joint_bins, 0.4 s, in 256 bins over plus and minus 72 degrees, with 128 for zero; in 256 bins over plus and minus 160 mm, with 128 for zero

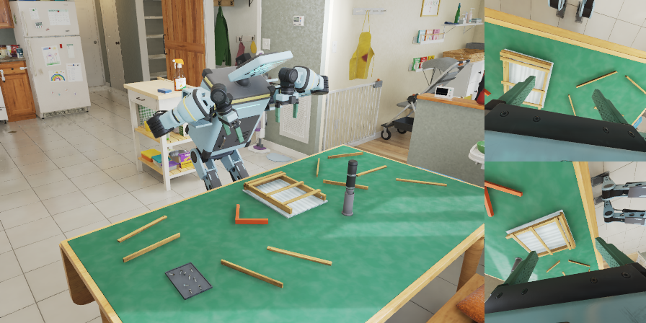R joints 114 67 -54 113 -69 101 -29, 441 -304 283, 6 34 -94, -98 18 0, 110. L joints 136 18 -76 100 -72 106 -93, 431 33 304, 0 0 -100, 0 100 0, 110. Torso joints 357. Base. Camera 1703 -1288 804, -72 59 -37, 63 77 0

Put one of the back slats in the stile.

132 129 123 128 129 127 128 255 133 135 120 131 133 123 137 255 127 128 128 128
